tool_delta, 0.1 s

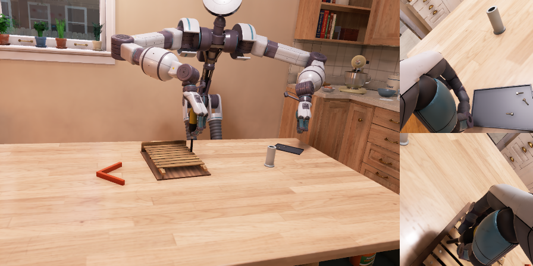R -1 397 1357, -20 98 7, 57 18 -80, 18, tips 22 40 152, 34 77 154, 9 80 154. L 569 444 1613, 0 100 0, 6 0 100, 0, tips 24 -50 133, 28 -64 135, 9 -55 88. Base. Camera 539, 2 29 96, 100 -8 0

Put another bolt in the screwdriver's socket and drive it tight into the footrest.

R499499500500500500485t499522492i499493498m499487495 L500500500500500500500t500498499i500501499m500500500 B500500500
